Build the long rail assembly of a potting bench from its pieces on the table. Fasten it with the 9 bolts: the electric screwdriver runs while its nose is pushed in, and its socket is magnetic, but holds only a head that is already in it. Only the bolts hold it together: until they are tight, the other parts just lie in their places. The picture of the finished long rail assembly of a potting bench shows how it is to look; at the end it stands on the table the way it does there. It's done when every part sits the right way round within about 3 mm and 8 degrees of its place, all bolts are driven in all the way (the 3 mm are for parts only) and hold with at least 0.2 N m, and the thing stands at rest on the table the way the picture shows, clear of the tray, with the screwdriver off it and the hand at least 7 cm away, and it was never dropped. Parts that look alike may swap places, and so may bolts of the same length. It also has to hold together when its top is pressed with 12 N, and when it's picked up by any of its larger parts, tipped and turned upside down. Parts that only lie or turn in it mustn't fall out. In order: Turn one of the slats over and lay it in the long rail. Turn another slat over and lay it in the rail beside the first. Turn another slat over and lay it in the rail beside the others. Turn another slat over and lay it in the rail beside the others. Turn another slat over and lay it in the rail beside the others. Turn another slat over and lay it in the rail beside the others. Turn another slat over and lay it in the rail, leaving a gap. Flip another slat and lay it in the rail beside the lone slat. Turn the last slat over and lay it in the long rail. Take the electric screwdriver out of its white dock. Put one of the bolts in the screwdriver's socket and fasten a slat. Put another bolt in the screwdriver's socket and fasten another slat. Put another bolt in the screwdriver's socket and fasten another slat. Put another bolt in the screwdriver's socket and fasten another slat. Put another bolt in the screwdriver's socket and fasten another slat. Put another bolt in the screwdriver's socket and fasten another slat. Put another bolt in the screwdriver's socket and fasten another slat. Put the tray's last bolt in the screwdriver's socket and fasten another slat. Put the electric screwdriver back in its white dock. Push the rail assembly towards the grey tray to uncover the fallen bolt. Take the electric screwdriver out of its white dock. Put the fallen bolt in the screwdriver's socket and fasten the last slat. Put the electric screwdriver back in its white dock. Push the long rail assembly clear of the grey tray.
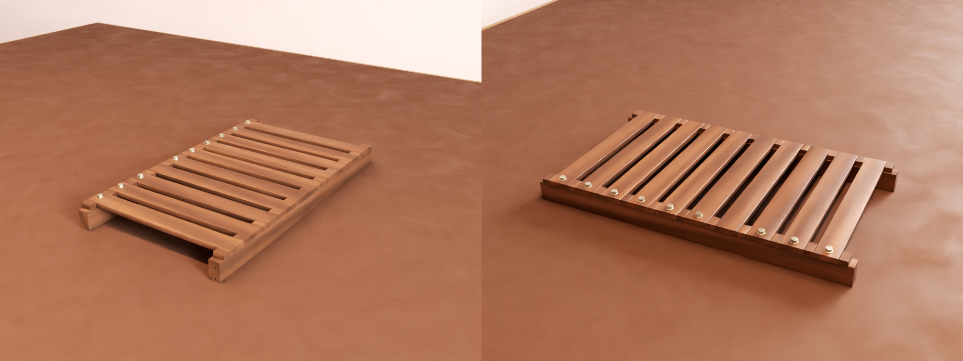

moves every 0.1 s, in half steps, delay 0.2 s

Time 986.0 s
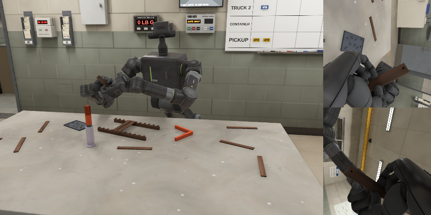C518 R422597627554500416562432539007t517531606i518562608m507545563r490543556l478542551e398641727 L420590634446474580572436527008t517469606i518437607m506455563r490457556l478459551e533608625

Lt500507501i499494500m500501504r500501504l500500502
Lt500505501m500500506r500501503l500501503
R502498500 Lt500503500m500500506r500502507l501502506
Lm500500506r500501504
